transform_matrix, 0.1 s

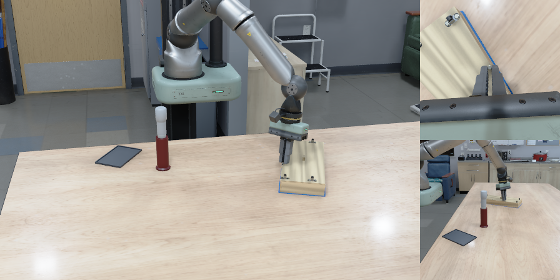R 590 234 59, 11 -12 -99, -73 -68 0, 6. Base. Camera 2039 -276 771, -90 17 -39, 19 98 0
matrix: 0.673 -0.731 0.112 0.590 -0.721 -0.682 -0.118 0.234 0.163 -0.001 -0.987 0.059; gripper: 0.006
base: 0.000 0.000 0.000

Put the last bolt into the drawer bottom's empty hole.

matrix: 0.673 -0.731 0.113 0.591 -0.722 -0.682 -0.119 0.233 0.164 -0.001 -0.987 0.056; gripper: 0.000
